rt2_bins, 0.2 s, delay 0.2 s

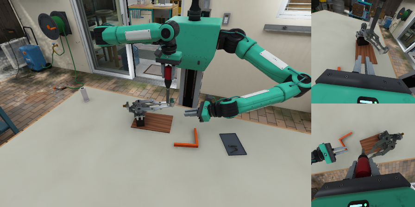R 486 -22 1125, 0 0 -100, 0 -100 0, 37. L 500 92 931, -3 -91 -42, -100 0 6, 12. Base. Camera 1177 195 1510, -73 -31 -61, -37 93 -3

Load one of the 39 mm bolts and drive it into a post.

0 113 101 127 128 128 128 255 128 156 113 161 134 135 228 128 128 128
